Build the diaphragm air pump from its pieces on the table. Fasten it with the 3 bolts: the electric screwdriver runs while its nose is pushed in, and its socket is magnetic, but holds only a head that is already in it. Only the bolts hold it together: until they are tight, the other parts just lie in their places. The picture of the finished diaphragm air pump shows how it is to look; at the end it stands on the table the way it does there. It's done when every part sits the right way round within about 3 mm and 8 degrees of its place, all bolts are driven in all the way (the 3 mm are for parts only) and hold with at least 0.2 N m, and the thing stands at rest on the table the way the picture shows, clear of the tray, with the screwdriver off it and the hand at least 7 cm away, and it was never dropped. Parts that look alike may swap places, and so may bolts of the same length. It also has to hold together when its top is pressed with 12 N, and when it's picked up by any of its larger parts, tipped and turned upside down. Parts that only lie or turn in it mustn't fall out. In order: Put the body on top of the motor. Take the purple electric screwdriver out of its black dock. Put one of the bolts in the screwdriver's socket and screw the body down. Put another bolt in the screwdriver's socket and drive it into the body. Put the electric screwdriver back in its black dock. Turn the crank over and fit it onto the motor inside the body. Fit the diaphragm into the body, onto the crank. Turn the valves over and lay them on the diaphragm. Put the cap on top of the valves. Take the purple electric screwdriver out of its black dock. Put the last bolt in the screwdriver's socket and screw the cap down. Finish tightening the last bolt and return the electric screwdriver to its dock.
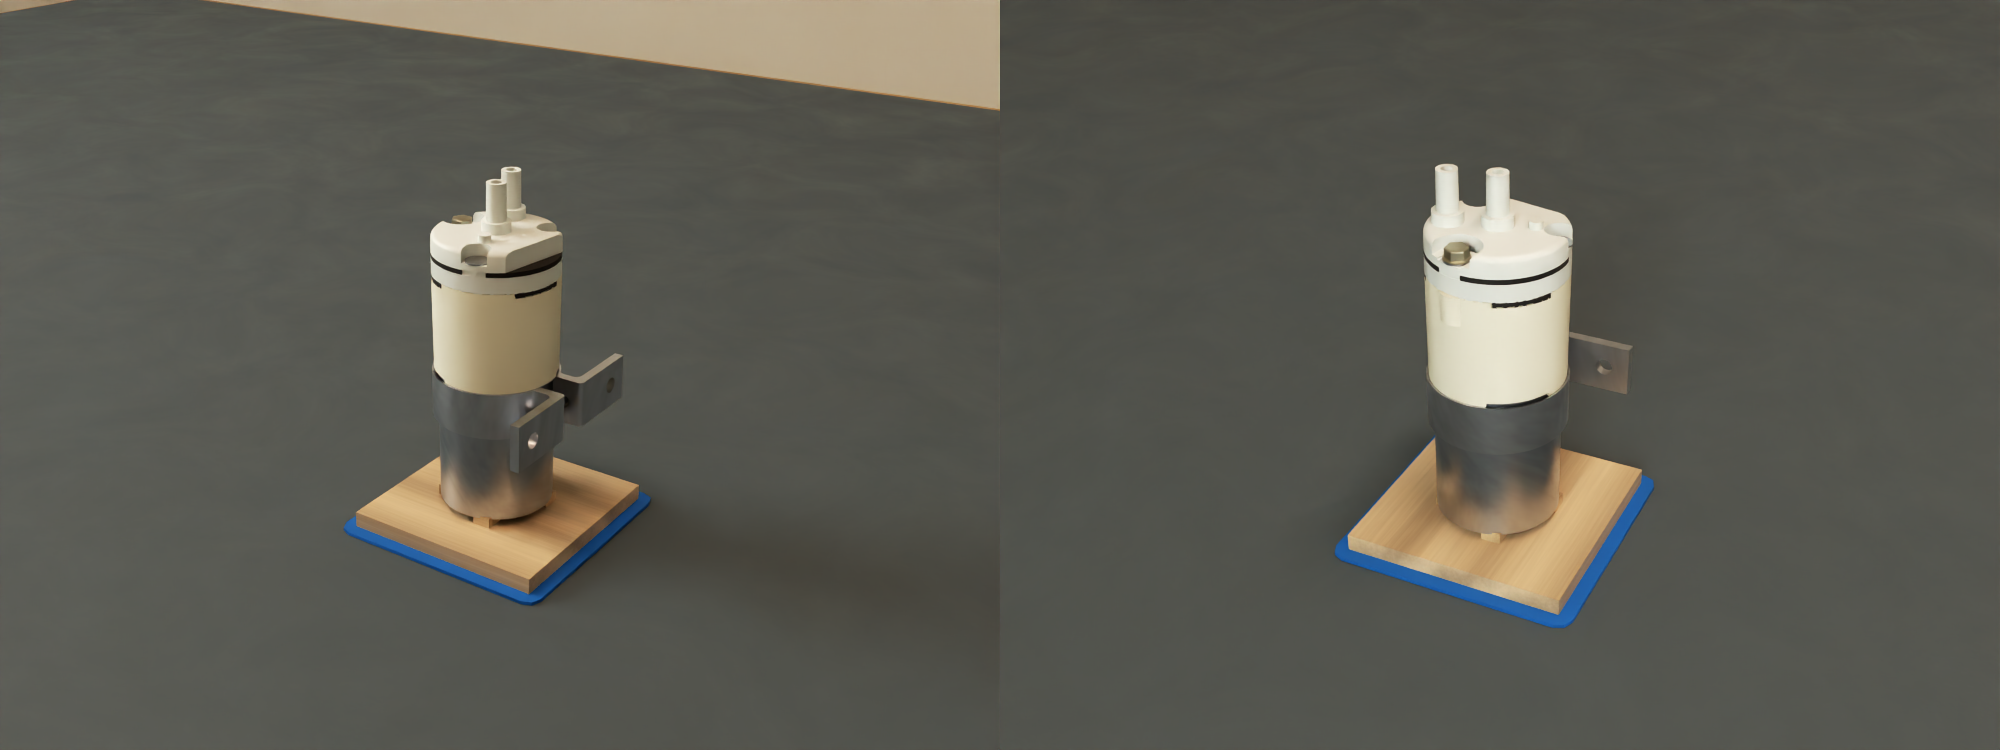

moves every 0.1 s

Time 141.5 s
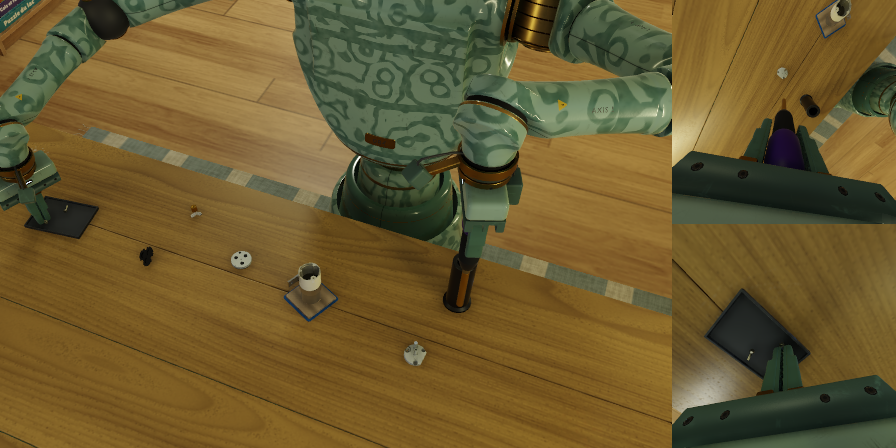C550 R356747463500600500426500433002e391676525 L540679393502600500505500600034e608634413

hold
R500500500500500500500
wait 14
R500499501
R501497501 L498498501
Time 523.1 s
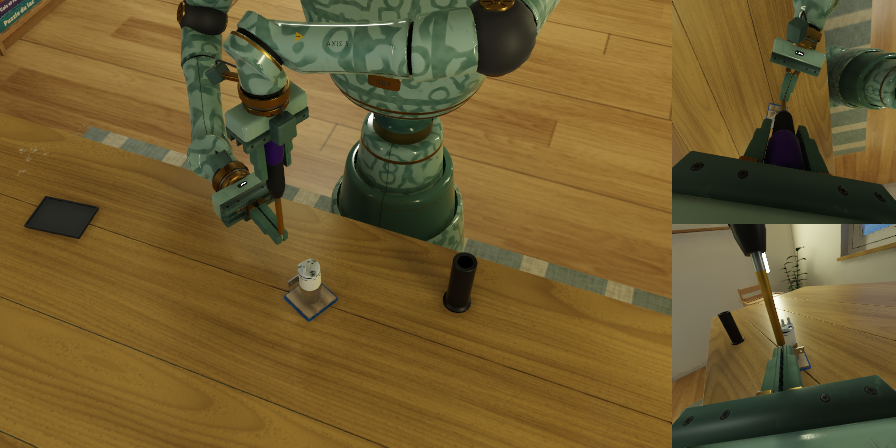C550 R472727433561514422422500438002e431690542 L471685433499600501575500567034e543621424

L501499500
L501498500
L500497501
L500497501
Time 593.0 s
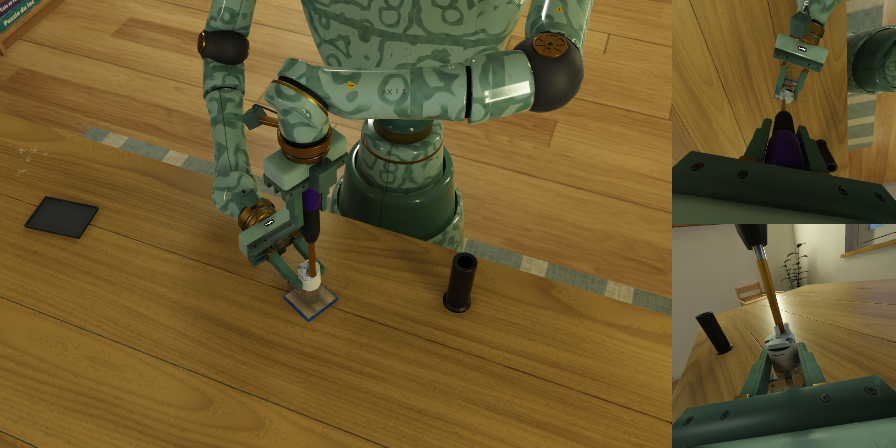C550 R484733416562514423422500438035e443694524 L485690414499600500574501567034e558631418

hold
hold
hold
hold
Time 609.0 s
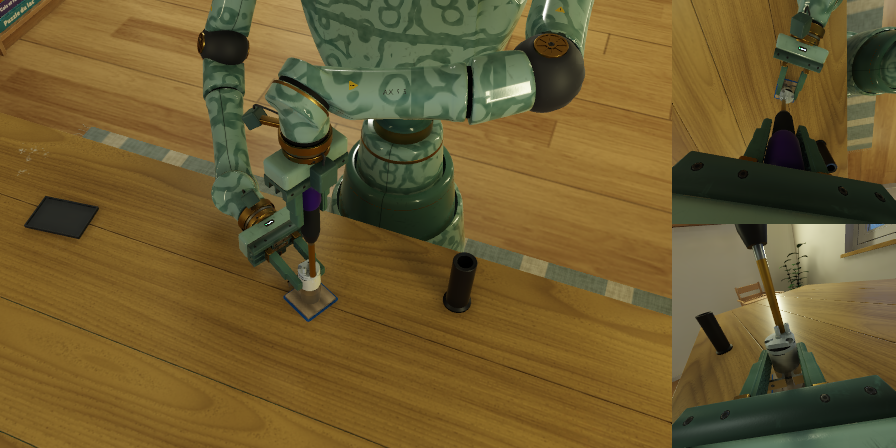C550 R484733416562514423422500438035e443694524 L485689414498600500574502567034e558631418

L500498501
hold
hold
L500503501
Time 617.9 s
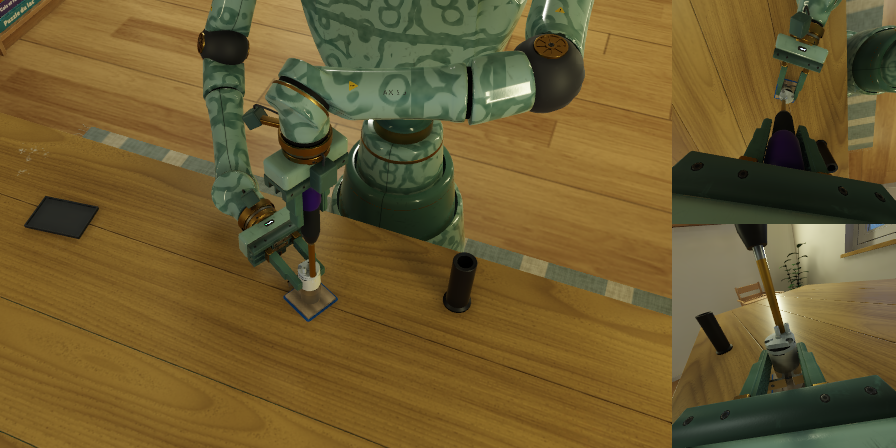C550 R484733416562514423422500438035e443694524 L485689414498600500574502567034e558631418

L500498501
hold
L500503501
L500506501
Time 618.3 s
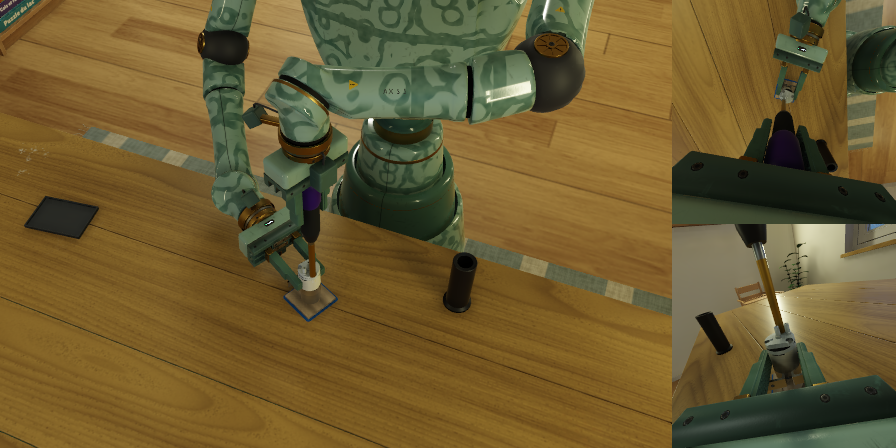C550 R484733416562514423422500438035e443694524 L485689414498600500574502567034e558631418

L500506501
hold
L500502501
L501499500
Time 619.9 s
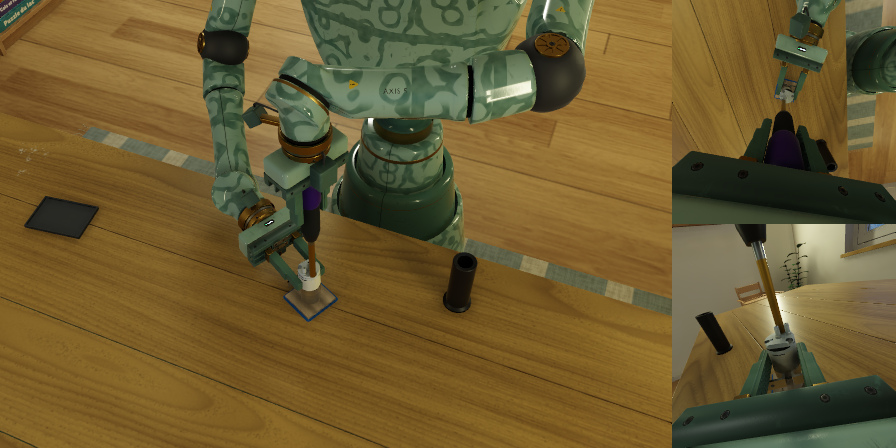C550 R484733416562514423422500438035e442694524 L485689414498600500574502567034e558631418

L500506501
hold
L500502501
L500499501
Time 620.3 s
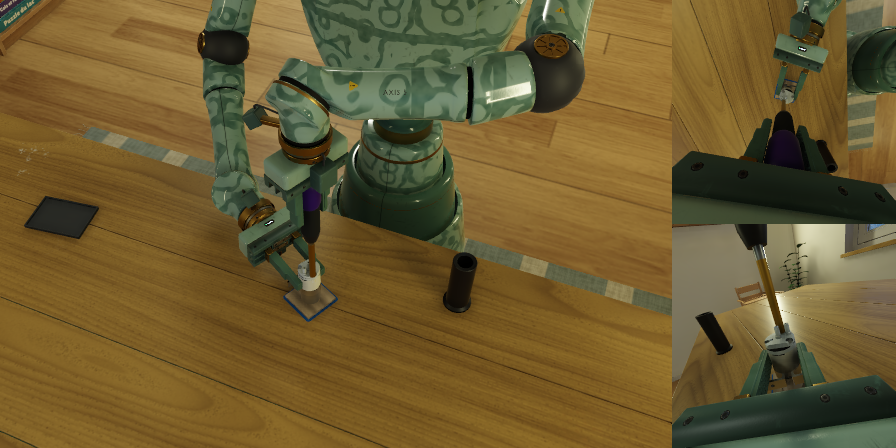C550 R484733416562514423422500438035e443694524 L485689414498600500574502567034e558631418

L500498501
hold
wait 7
L500503501
L500504501
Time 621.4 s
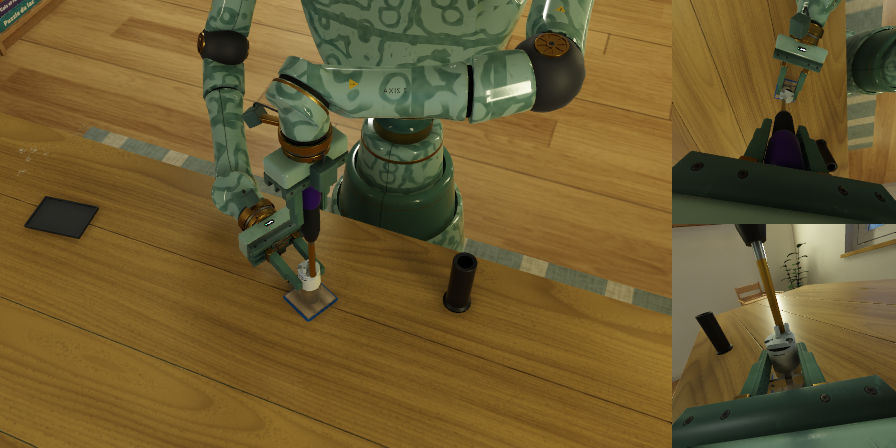C550 R484733416562514423422500438035e442694524 L485689414498600500574502567034e558631418

hold
L500503501
L500504501
hold
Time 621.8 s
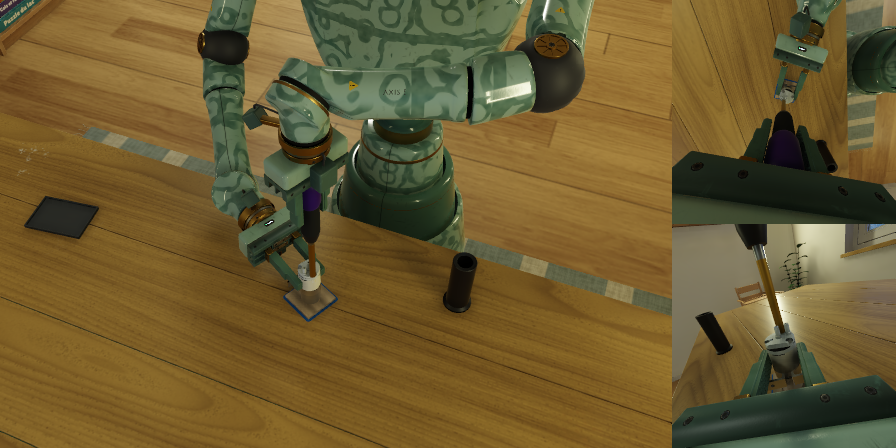C550 R484733416562514423422500438035e443694524 L485689414498600500574502567034e558631418

hold
hold
hold
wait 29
L500501500
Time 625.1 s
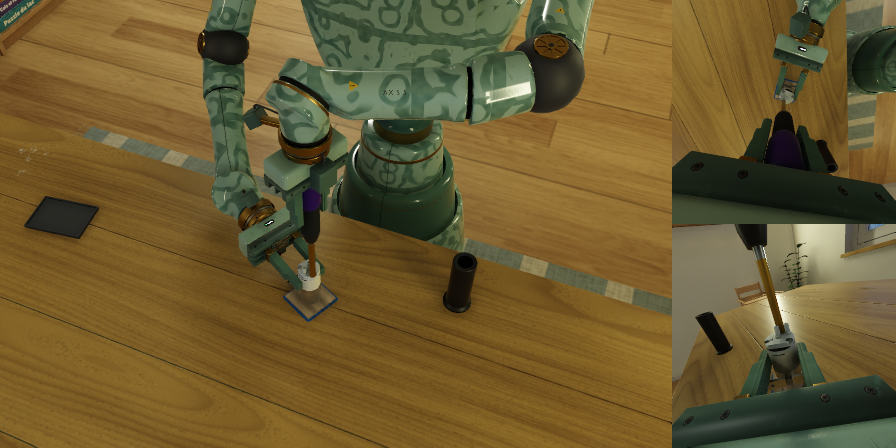C550 R484733416562514423422500438035e443694524 L485689414498600500574502567034e558631418

L500499500
hold
hold
L500504501
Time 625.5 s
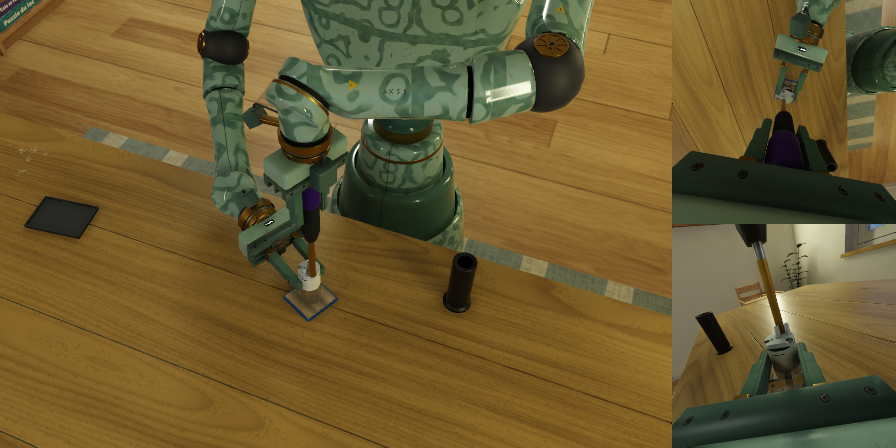C550 R484733416562514423422500438035e442694524 L485689414498600500574501567034e558631418

L500506501
hold
hold
L500501501
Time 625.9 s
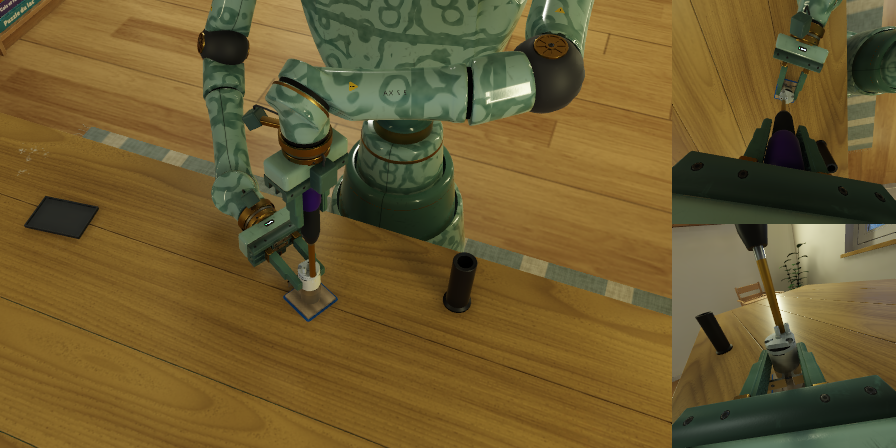C550 R484733416562514423422499438035e443694524 L485690414498600500574501567034e558631418

L500499501
L500499500
L500501500
L500504501
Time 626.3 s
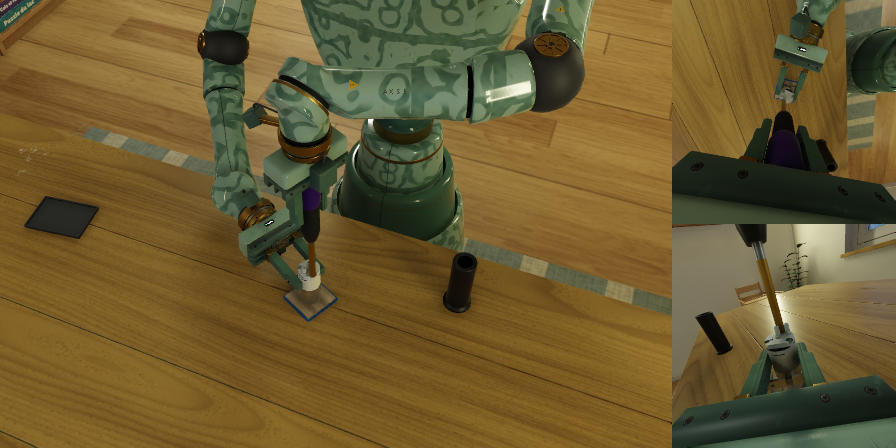C550 R484733416562514423422500438035e442694524 L485689414498600500574501567034e558631418

L500506501
L500506501
L500504501
L500501501
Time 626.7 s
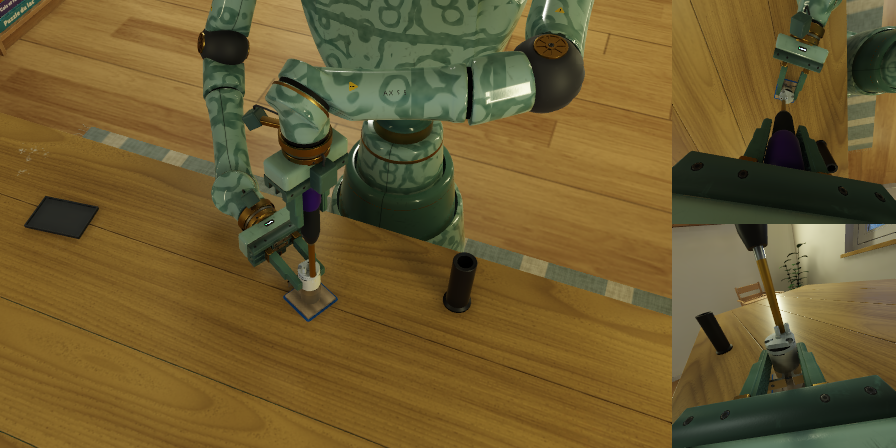C550 R484733416562514423422500438035e443694524 L485690414498600500574502567034e558631418

L500498501
hold
hold
L500504501
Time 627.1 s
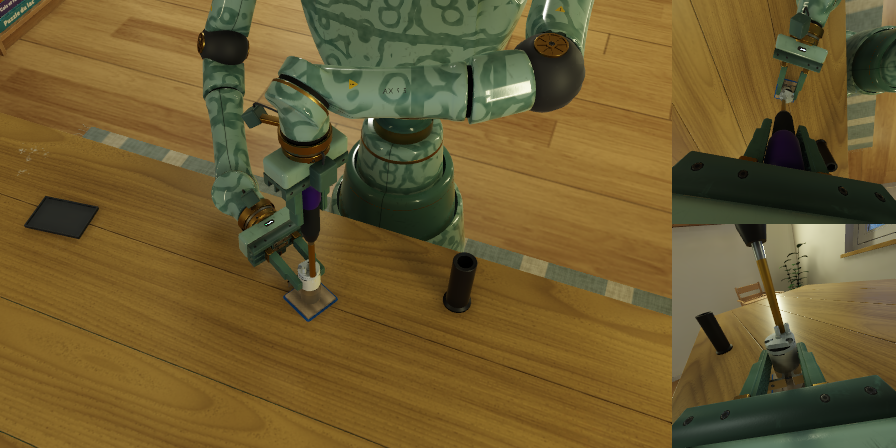C550 R484733416562514423422500438035e442694524 L485689414498600500574502567034e558631418

L500506501
hold
hold
L500500502
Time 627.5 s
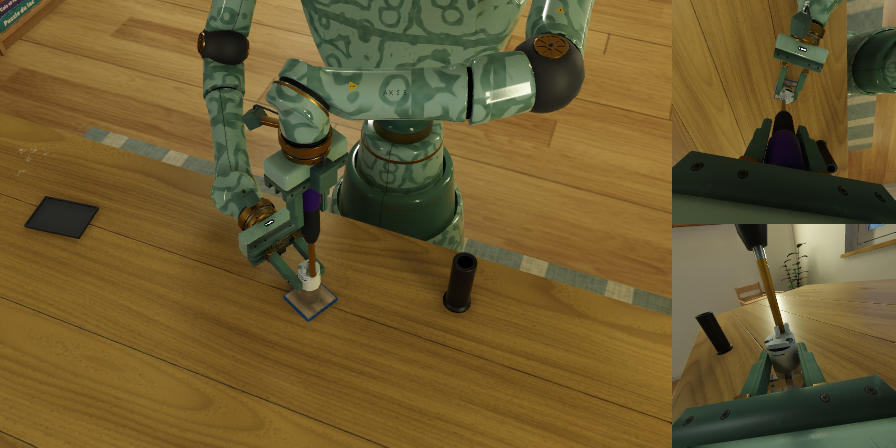C550 R484733416562514423422500438035e443694524 L485690414498600500574502567034e558631418

L500498502
L500499501
hold
L500504501
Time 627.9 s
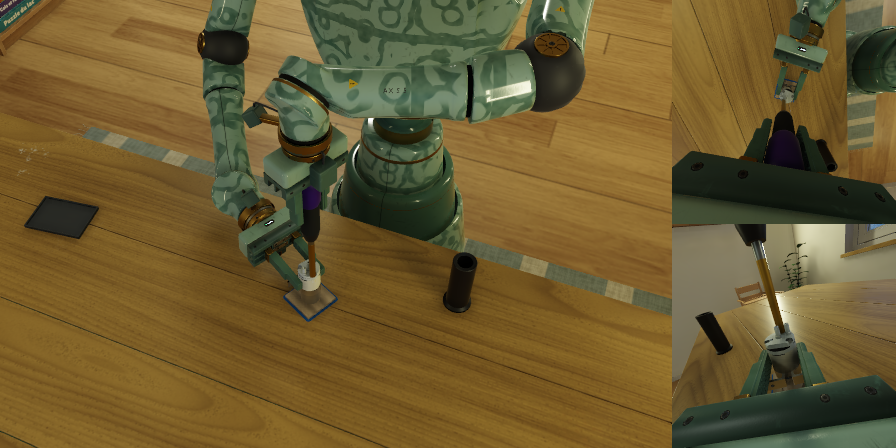C550 R484733416562514423422500438035e442694524 L485689414498600500574502567034e558631418

L500506501
L500505501
hold
L500500502
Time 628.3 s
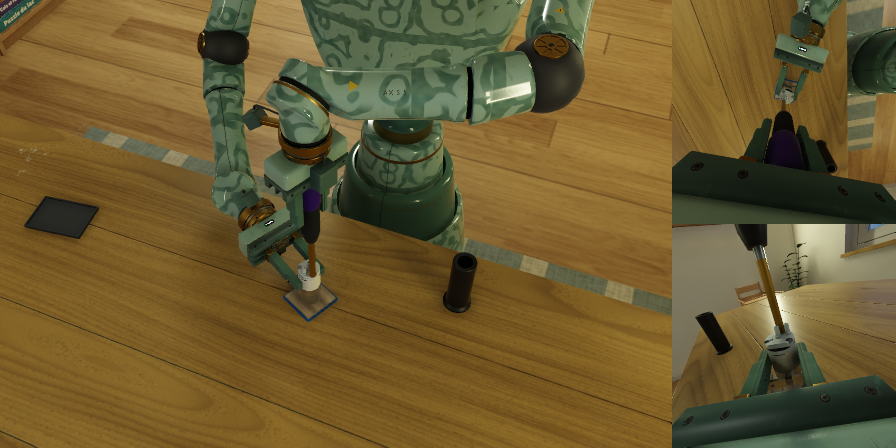C550 R484733416562514423422500438035e443694524 L485690414498600500574502567034e558631418

L500498502
hold
hold
L500503501
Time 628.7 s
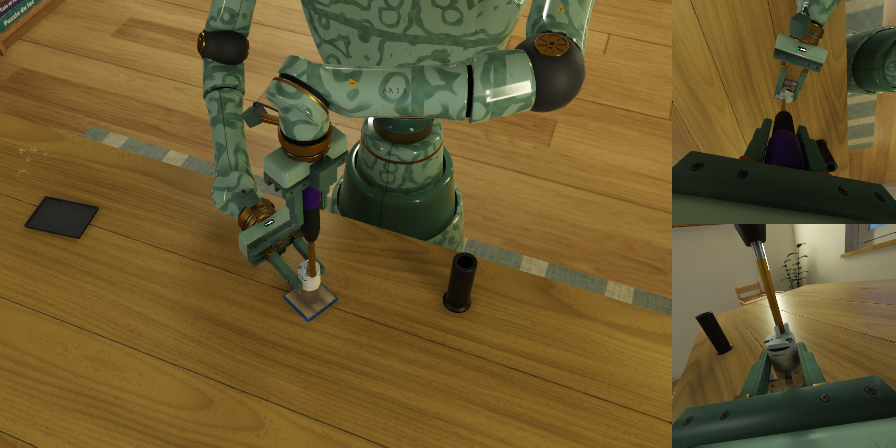C550 R484733416562514423422500438035e442694524 L485689415498600499574502567034e558631418

L500506501
hold
hold
L499501501
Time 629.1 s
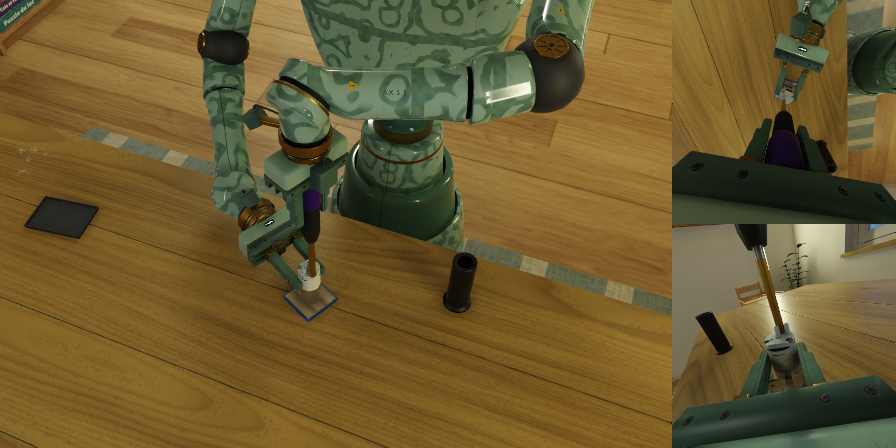C550 R484733416562514423422500438035e443694524 L485690415498600499574502567034e558631418

L499499500
hold
hold
L500504501
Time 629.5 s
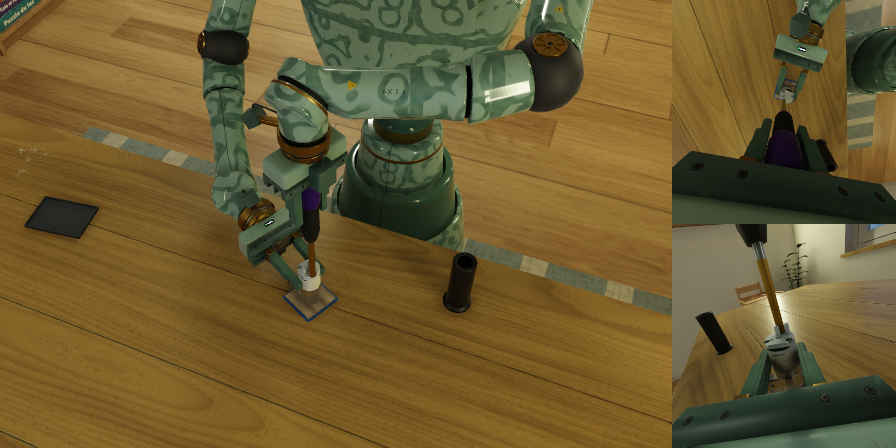C550 R484733416562514423422500438035e442694524 L485689414499600500574501567034e558631418

L499506501
L499506500
L499504500
L500501501
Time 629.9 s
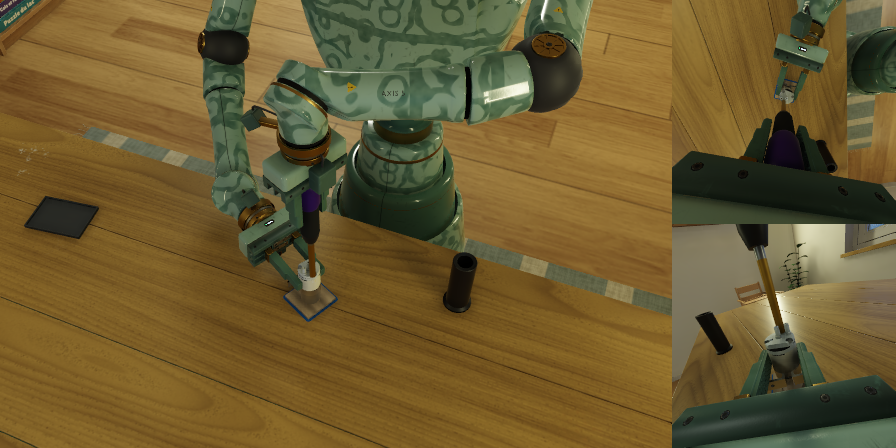C550 R484733416562514423422500438035e443694524 L485690414499600500574501567034e557631418

L500499501
L500499501
L500501501
L499504501
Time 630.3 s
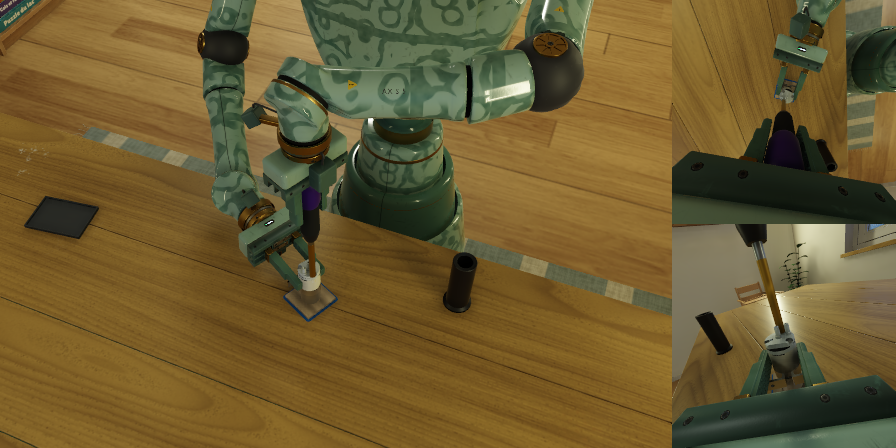C550 R484733416562514423422500438035e442694524 L485689414499600500574501567034e558631418

L499506501
L499505501
hold
L499501501
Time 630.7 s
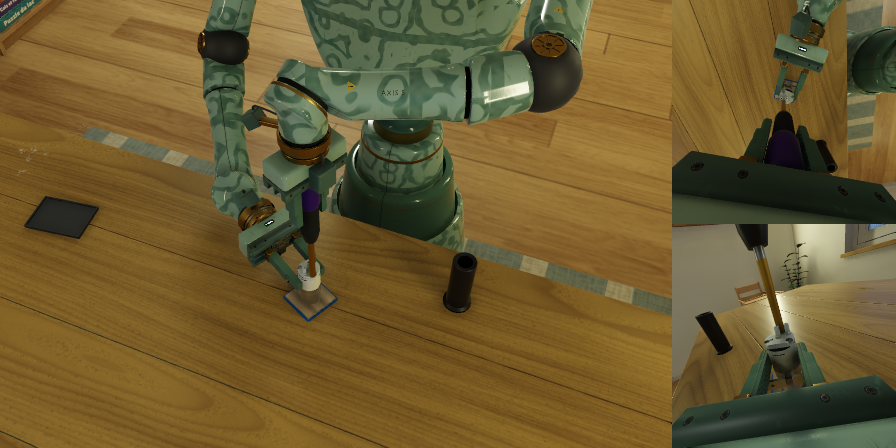C550 R484733416562514423422500438035e443694524 L485690414499600500574501567034e558631418

L499499501
L500499501
hold
L499504501
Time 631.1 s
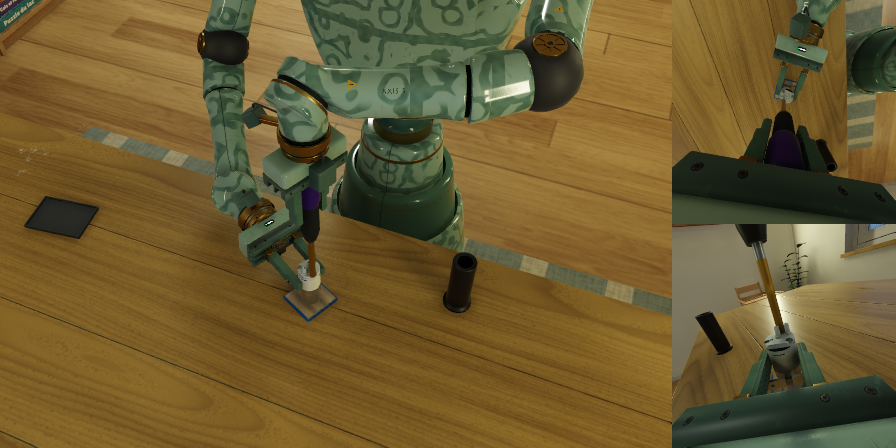C550 R484733416562514423422500438035e442694524 L485689414499600500574501567034e558631418

L499507501
hold
hold
L499501501
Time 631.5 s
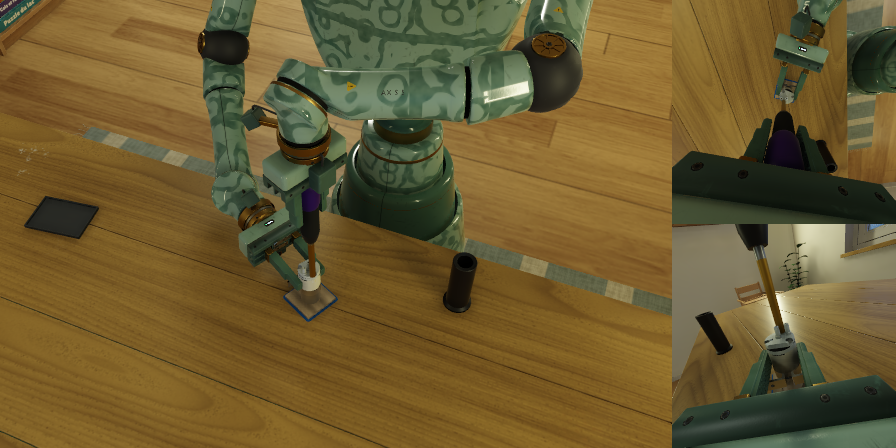C550 R484733416562514423422500438035e443694524 L485690414499600500574501567034e557631418

L499499501
L499499501
L500501501
L500504501
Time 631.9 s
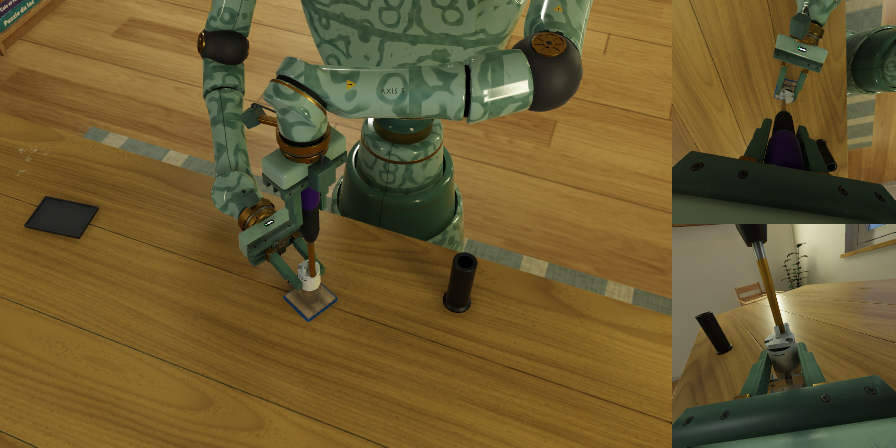C550 R484733416562514423422500438035e442694524 L485689414499600500574501567034e558631418

L499507501
hold
L499504501
L500502501
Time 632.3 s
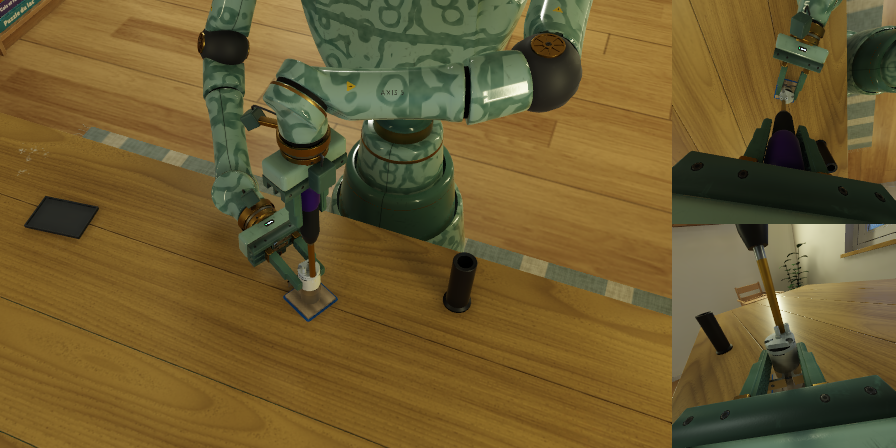C550 R484733416562514423422500438035e443694524 L485690414499600500574501567034e557631418

L500499501
hold
hold
hold
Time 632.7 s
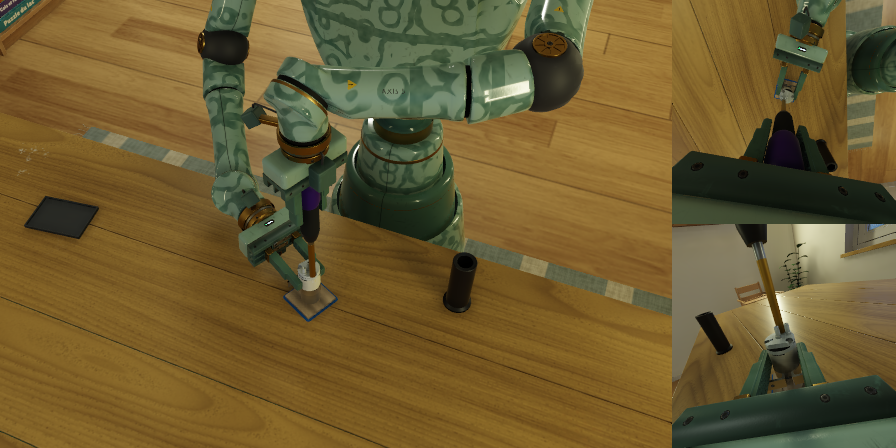C550 R484733416562514423422500438035e442694524 L485689414499600500574501567034e558631418

hold
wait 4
L500502501
L500503501
L500504501
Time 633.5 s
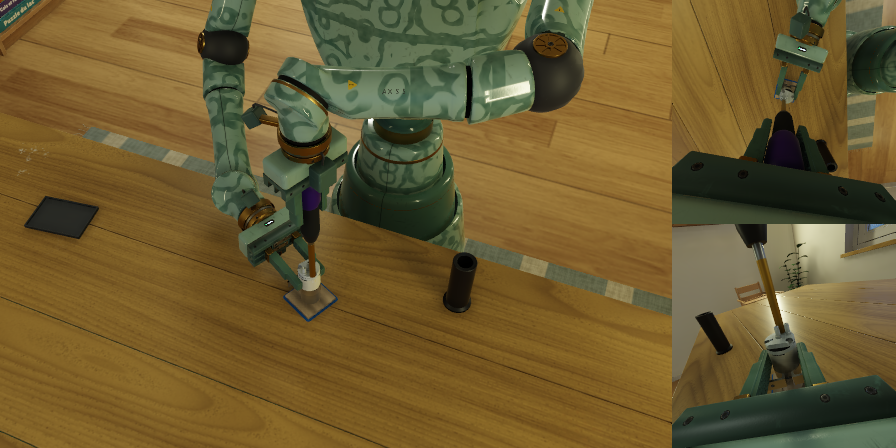C550 R484733416562514423422500438035e442694524 L485689414498600500574501567034e558631418

hold
hold
L499504501
hold
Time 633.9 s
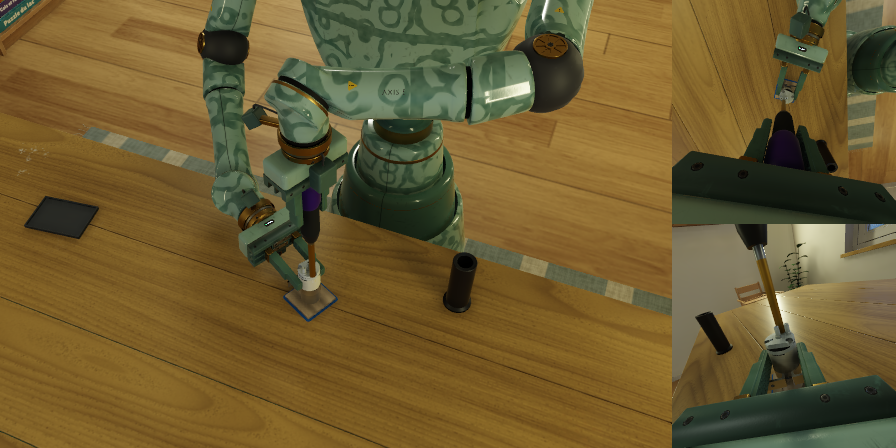C550 R484733416562514423422500438035e442694524 L485690414499600500574501567034e558631418

hold
hold
hold
hold
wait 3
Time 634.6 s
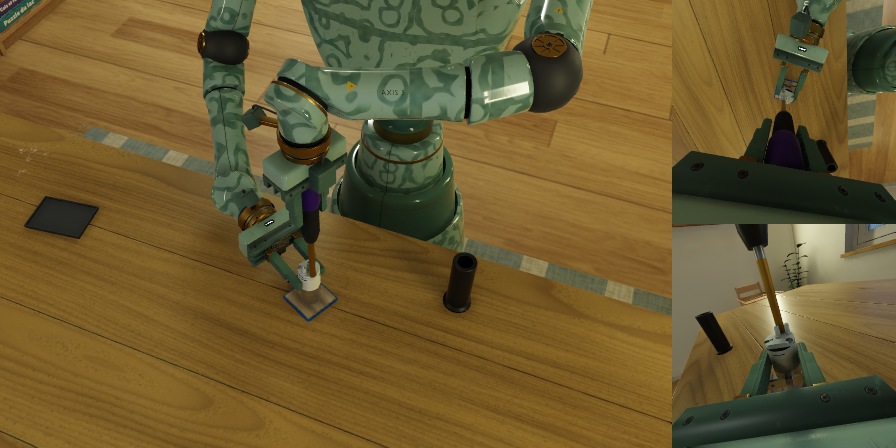C550 R484733416562514423422500438035e443694524 L485690414499600500574501567034e558631418

L500502500
L501500500
L501499500
hold
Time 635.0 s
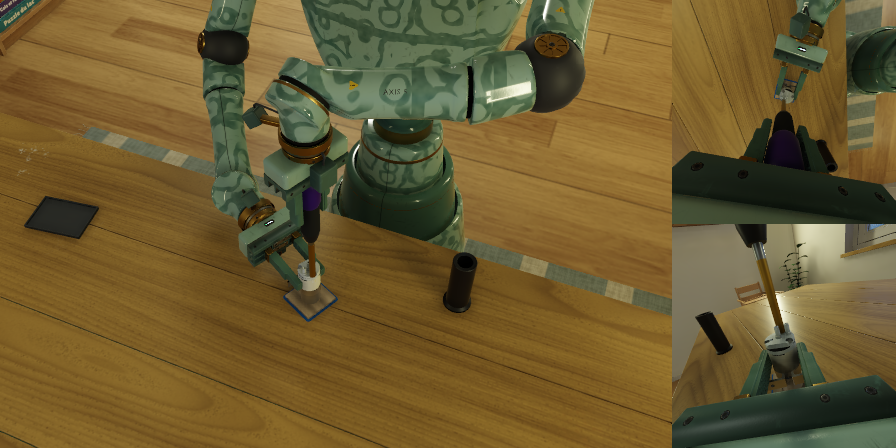C550 R484733416562514423422500438035e442694524 L485689414498600500574501567034e558631418

L500503501
L500505501
L500505501
hold
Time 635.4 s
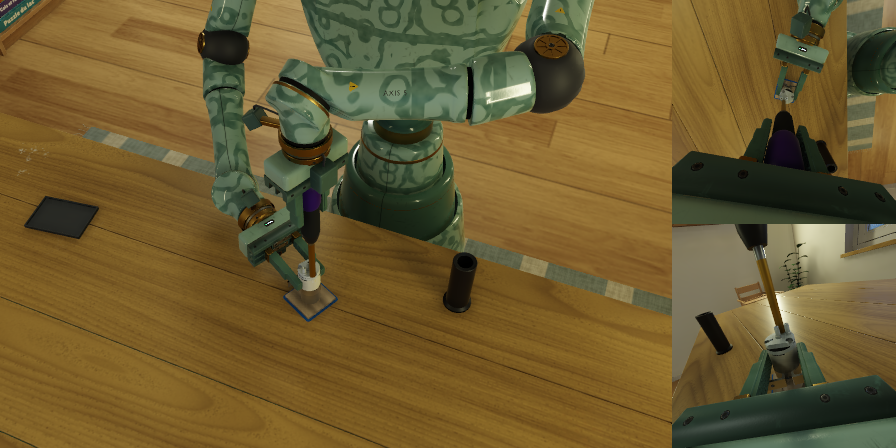C550 R484733416562514423422500438035e443694524 L485690414498600500574502567034e558631418

L500502501
L499499501
L499498501
hold
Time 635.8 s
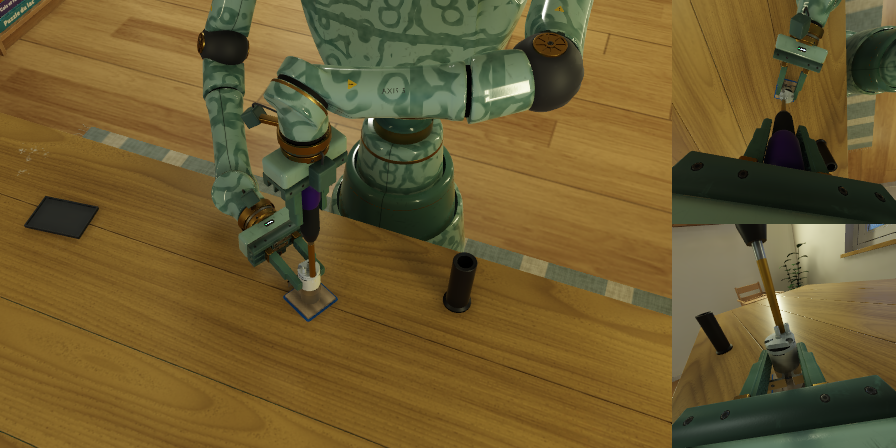C550 R484733416562514423422500438035e442694524 L485689414499600500574501567034e558631418

L500503501
L500506500
L500506500
hold
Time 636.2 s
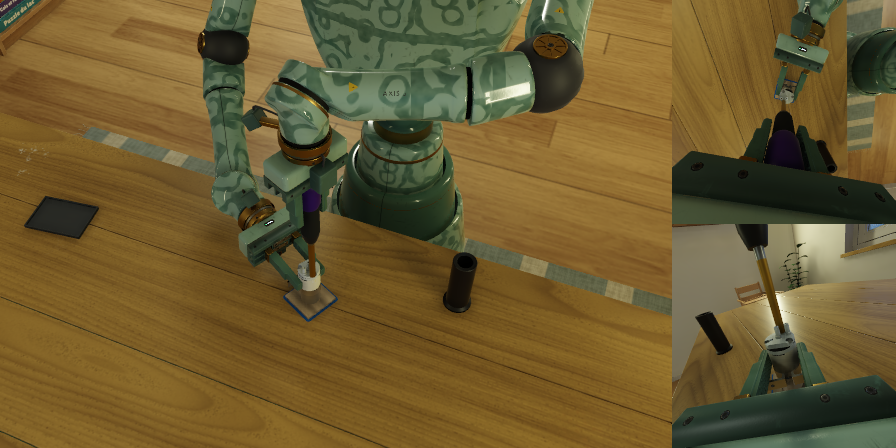C550 R484733416562514423422500438035e443694524 L485690414498600500574501568034e558631418

L499502501
L499499501
L499498501
L500500501
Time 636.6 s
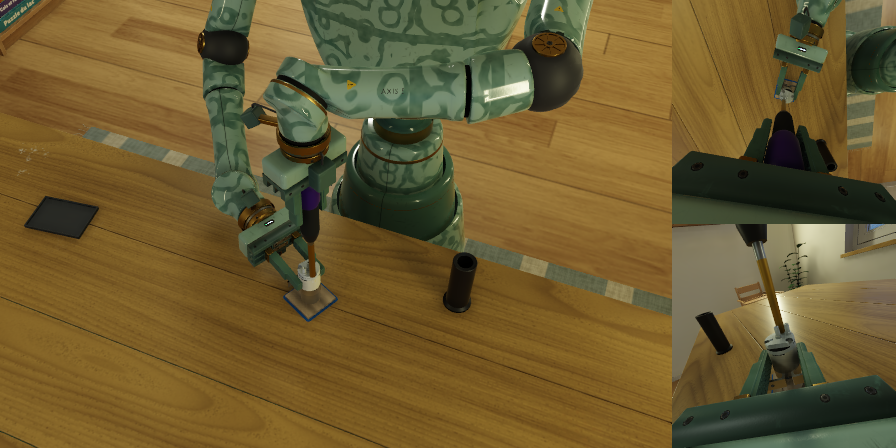C550 R484733416562514423422500438035e442694524 L485689414499600500574501567034e558631418

L500503501
L499505501
L499505501
hold
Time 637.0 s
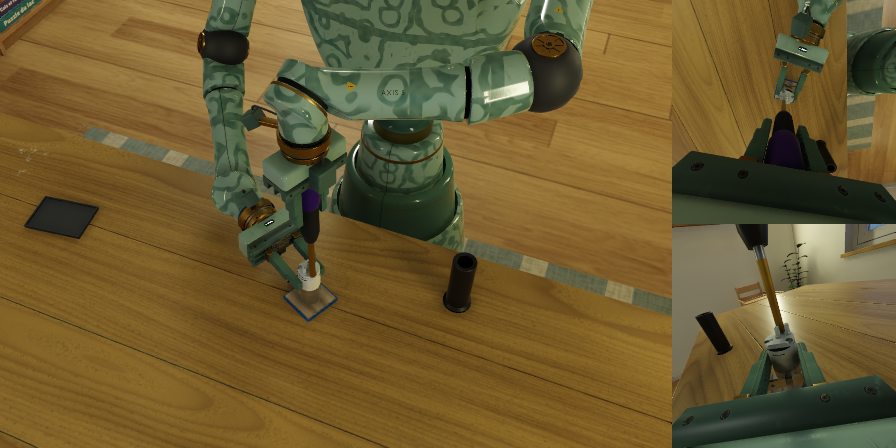C550 R484733416562514423422500438035e442694524 L485690414499600500574501567034e558631418

L499502501
L499499501
L499498500
hold
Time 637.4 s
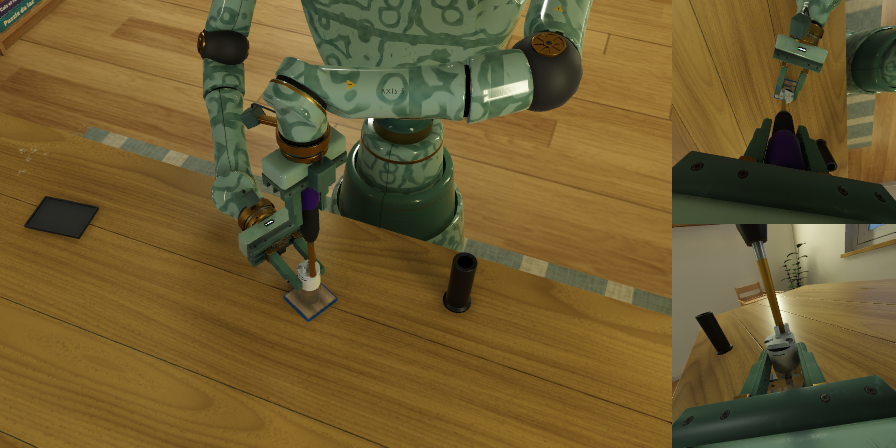C550 R484733416562514423422500438035e442694524 L485689414499600500574501567034e557631418

L500503501
L499506501
L499506501
hold
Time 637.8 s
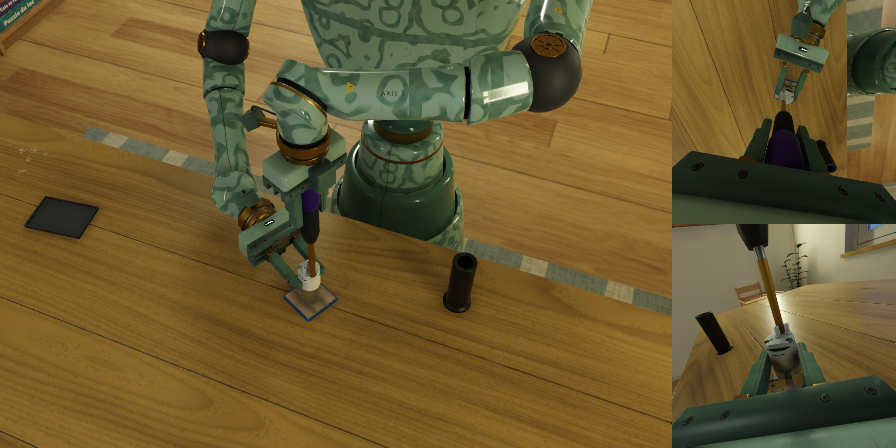C550 R484733416562514423422500438035e443694524 L485690414499600500574501567034e557631418

L499502501
L500499501
L500498501
hold
